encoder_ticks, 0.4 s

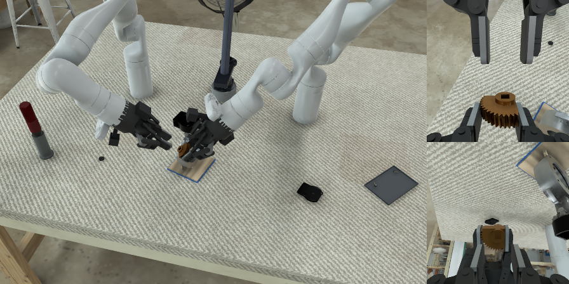R joints 23 44 31 72 -61 94 -56, 550 -51 257, -24 67 -71, -94 -34 -1, 30. L joints -18 38 -51 107 -18 17 69, 534 16 213, 25 -66 -71, -94 -34 -1, 35. Camera 1250 253 989, -69 -16 -70, -23 97 0
2310,2547,2395,2872,1356,3113,1414,30,1841,2482,1471,3268,1838,2236,2834,35

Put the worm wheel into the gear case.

2319,2549,2393,2885,1353,3098,1420,30,1841,2482,1470,3268,1838,2237,2834,27
